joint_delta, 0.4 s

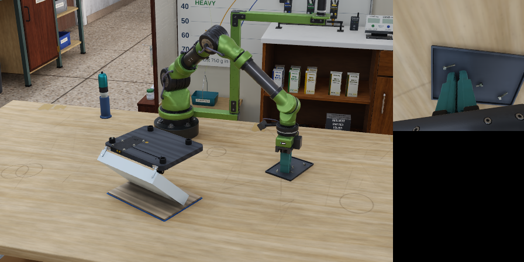R joints -46 47 25 87 -40 59 -19, 225 437 17, 1 1 -100, -99 14 0, 7. Camera 1824 575 840, -88 -24 -40, -26 97 -1

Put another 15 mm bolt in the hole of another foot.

R502493502501501507495494
